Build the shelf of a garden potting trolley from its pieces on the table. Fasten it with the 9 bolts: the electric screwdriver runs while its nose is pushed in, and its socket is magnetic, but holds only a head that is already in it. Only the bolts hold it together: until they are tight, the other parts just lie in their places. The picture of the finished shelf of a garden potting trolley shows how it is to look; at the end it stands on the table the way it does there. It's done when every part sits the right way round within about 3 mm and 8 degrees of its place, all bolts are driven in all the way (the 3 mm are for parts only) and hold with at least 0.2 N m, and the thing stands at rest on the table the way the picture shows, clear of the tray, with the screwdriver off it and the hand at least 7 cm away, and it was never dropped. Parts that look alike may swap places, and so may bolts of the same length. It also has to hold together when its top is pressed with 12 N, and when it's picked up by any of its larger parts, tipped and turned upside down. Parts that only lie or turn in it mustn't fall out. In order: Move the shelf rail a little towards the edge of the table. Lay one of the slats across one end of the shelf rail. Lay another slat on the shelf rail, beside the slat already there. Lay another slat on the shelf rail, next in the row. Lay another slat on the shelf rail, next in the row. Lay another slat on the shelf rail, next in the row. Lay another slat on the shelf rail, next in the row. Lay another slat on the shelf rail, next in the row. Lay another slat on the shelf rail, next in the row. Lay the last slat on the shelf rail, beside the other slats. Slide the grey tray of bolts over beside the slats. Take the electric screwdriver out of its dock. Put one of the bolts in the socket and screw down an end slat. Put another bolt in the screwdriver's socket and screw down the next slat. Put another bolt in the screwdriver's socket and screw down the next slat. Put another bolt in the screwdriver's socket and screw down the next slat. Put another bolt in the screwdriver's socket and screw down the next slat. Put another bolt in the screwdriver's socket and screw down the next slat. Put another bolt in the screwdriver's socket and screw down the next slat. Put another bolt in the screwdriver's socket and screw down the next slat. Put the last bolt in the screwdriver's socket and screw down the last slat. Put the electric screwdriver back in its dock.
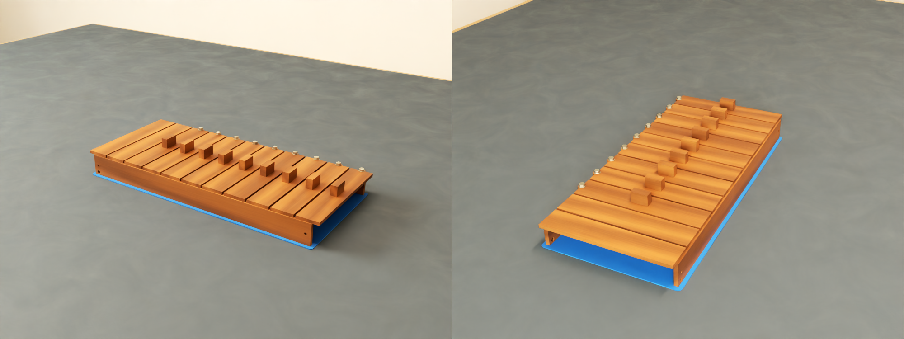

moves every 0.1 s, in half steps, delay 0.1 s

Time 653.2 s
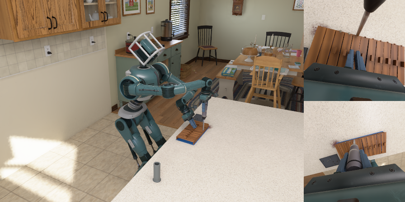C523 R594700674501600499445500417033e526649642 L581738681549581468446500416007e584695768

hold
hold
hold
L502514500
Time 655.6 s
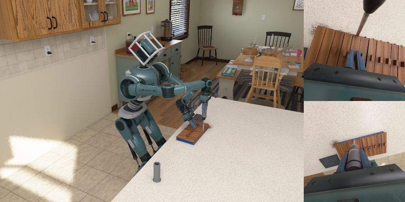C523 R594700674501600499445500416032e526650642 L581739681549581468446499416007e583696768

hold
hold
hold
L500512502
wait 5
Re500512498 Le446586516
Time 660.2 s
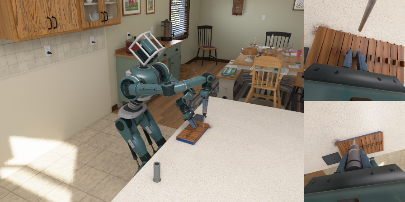C523 R594692674500600499445499417033e526646644 L580737682549581469446500416014e580702769

L497456525494486509500e528454508
L510470547489466523500e524470536
L522488565483448534500
L528502572482438541500
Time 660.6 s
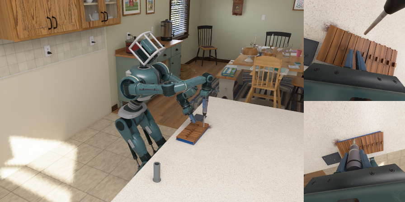C523 R594692674500600499445500417033e526646644 L580729689545584471460490409009e585694771

L532510575484432540500
L537508576486430540500
L537508576488430537500
L536508574491428535500
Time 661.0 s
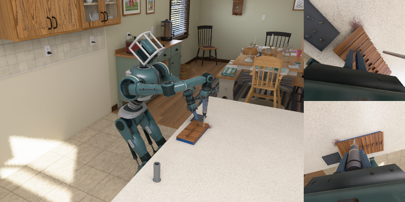C523 R594692674500600499445500417033e526646644 L588730704531593479513474404009e583698786

L534510573495426532500
L532508573496426531500e492500547
L532508575500424531500
L534508573504424528500
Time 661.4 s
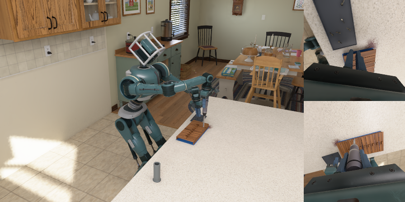C523 R594692674500600499445500417033e526646644 L595732720517598488566479427009e581700797

L533508569505426525500
L533508567507430521500
L525518552507446515500
L515530534506466509500
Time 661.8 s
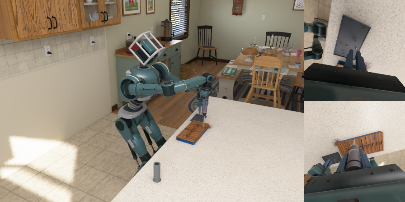C523 R594692674500600499445500417033e526646644 L602734734504600497595496470009e579700804

L506530517503484505500
L501522506
L500512500
hold
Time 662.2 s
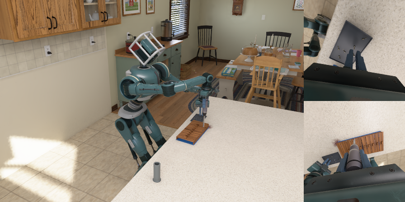C523 R594692674500600499445499417033e526646644 L603739737500600499598499481009e577701807

hold
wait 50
L500502500500498500500
L500506500500494500500
L498512500500490500500
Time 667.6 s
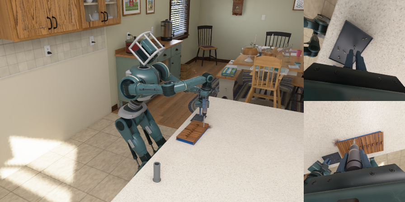C523 R594692674500600499445500417033e526646644 L603740737501600499598499482009e577701806

L498520498500484500500
L497528497500480500500
L497526497500486500500
L498518500500494500500
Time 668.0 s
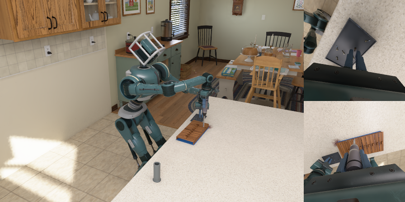C523 R594692674500600499445500417033e526646644 L603744737501600499600499493009e576703806

L500510502
L500506502
L500504500
hold
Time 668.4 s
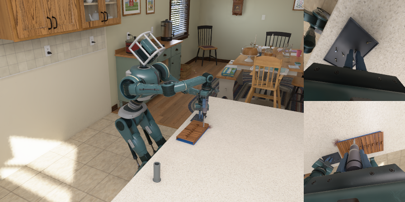C523 R594692674500600499445500417033e526646644 L603746737500600499600500494009e575704806

L500500500500500500491
hold
hold
hold
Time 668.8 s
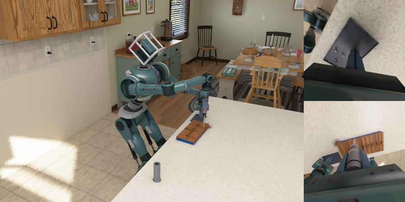C523 R594692674500600499445500417033e526646644 L603746737501600499600499494002e575704806

hold
hold
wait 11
R500494500 L500492500
R500492500 L500480500
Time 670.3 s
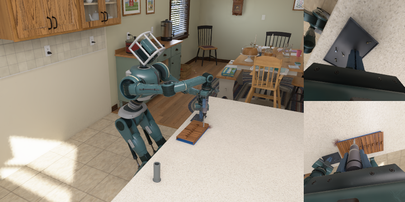C523 R594692674500600499445500417033e526646644 L603746737500600499600500494002e575704806

R498486500 L502458498496508501500
R498482500 L500442492493520504500
R498480500 L496444482487540505500
R498478502 L493458475479558507500
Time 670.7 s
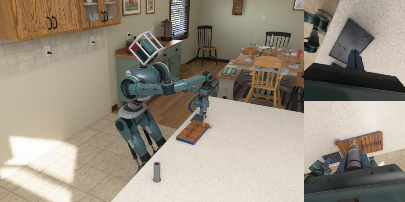C523 R594689674500600499445500417033e526645644 L603737736499600496599500484002e576702806

R498478502 L492474471475566505500
R499478506 L494480471470568504500
R498480509 L493488469469568500500
R496482511 L493492467469566496500
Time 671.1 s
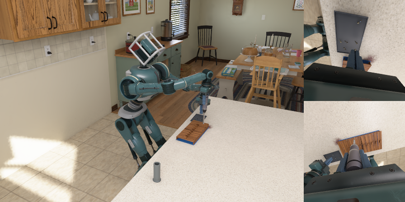C523 R594685674500600499445499417033e526643645 L601732730490597479581496441002e578699807

R494482509 L491494465466566493500
R492482510 L491494465463568491500
R492484512 L491494465461570488500
R491486514 L490494463458570484500
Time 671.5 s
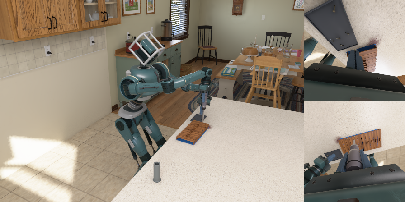C523 R592682677500600499445500417033e526641645 L599730722481591463543474414002e577700808

R491488514 L492496465455566481500
R491488516 L492494465452566477500
R491490516 L495492466451564474500
R491492516 L493494467451560470500
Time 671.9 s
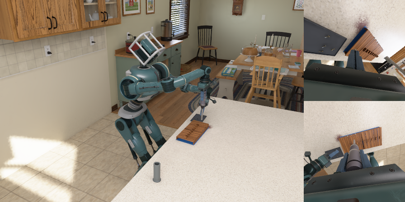C523 R591680680500600499445500417033e526640645 L597729715471579446494443418002e576702808

R491492514 L493494467448558468500
R489492515 L493494467448556466500e483528485
R489492517 L493494467445552463500
R491492514 L491494469445548461500
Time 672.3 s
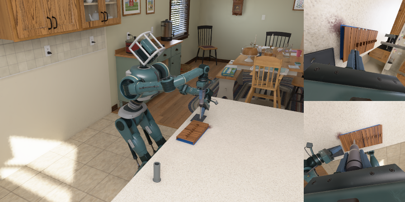C523 R588678683500600499445499417033e526639646 L596728709463564433451425455002e573706805

R494492511 L493492469444544457500
R496494509 L493492469444540457500
L493492469444536457500
L494492471446532456500
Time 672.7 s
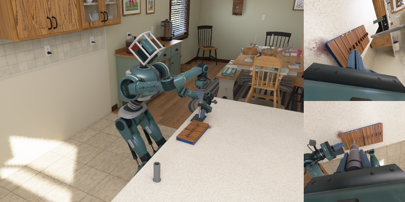C523 R587677685500600499445500417033e526639646 L594726702458547422423437504002e570712801

L494492473450526459500
L495494477455522463500
L493494477458518464500
L492492473458516466500
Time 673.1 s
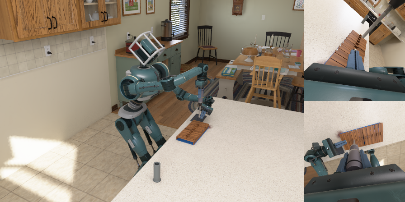C523 R587677685500600499445500417033e526638646 L594725697455532417412469536002e566717796

L489494468463512469500
L486494462467510472500
L484496463480506482500e487514466
L482496465
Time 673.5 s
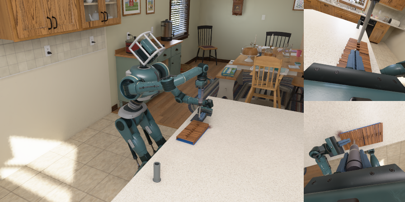C523 R587677685500600499445499417033e526639646 L591724690453520414412499548002e563720790

L484498475
L490498484
L496498493
hold
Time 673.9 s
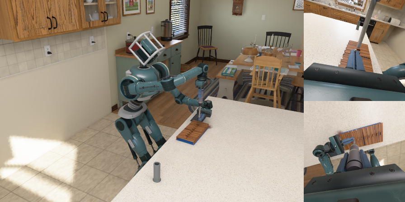C523 R587677685500600499445500417033e526639646 L589724685453520414412501548002e562721786

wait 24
R502498500
R503502497
R507504496
R507506496
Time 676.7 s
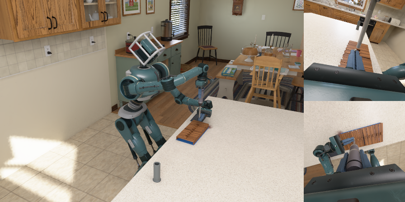C523 R588678685500600499445500417033e526639646 L589724685453520414412500548002e562721785

R506504499
R502504500
R500502500
R500500502
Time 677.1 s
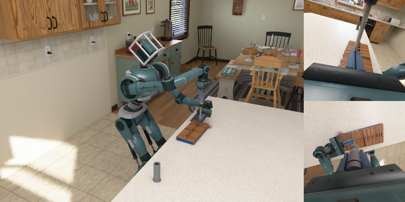C523 R589679684500600499445499417033e526639647 L589724685453520414412500548002e562721785

R500498502
R498498500
R496498499
R497498497502500500500
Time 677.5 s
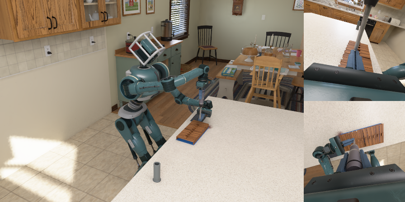C523 R589679685500600499445499417033e526640647 L589724685453520414412500548002e562721785

R501498496
R504498499
hold
R500500502
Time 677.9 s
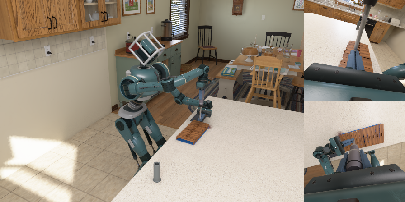C523 R589679684500600500445500417033e526640646 L589724685453520414412500548002e562721785

R498500500500522500500
R498500500500564500500
R498498502500594500500
R500498502500604500500
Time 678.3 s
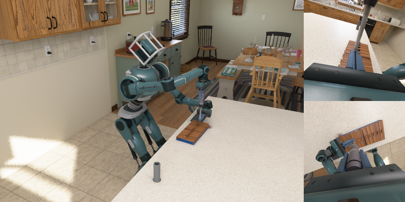C523 R589680684500600500429500429033e526640646 L589724685453520414412500548002e562721785

R500498502500606500500
R500500500500606500500
R500500500500586500500
R500498500500554500500
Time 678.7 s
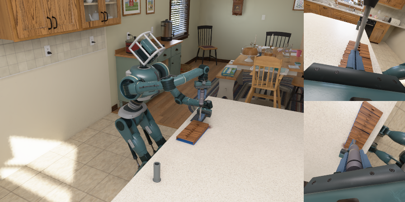C523 R589680685500600499400500498033e526638646 L589723685453520414412500548002e562721785

R500498500500526500500
hold
hold
hold
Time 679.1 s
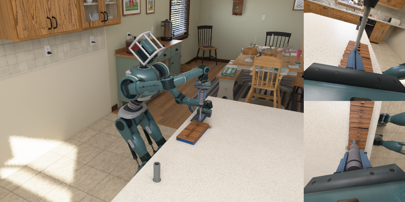C523 R589680685500600500403500523033e526637647 L589724685453520414412500548001e562721785

hold
hold
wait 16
L500500500498500500514
L500500500498500500510
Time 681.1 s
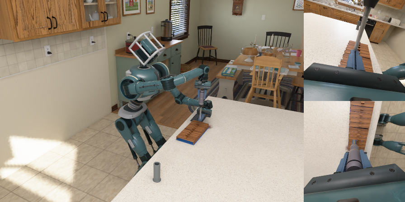C523 R589680685500600500403500523033e526637647 L589724685453520414412500548002e562721785

L500500500500500500500
hold
R498498500
R497498497 L501500504
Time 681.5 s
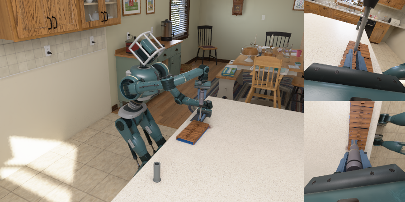C523 R589680685500600500403500523033e526637647 L589724685453519414412501548012e562721785

R496498493 L504498509
R493498487500498500500 L506498517506498501500
R490500484500490500500 L507500521515494501504
R492504481500476500500 L496504511528486504500
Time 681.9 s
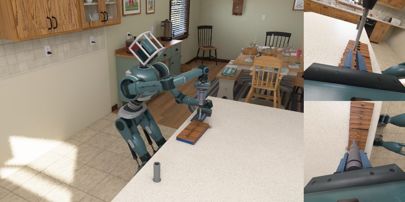C523 R588680683500600500402500522033e525638645 L590723687454522414412499547012e563721787

R498508480500464500500 L487506499538478506500
R501512484500458500500 L481510488546472506500
R501514484500456500500 L483510485548466506500e517486511
R501514484500456500500 L481510486546462506500
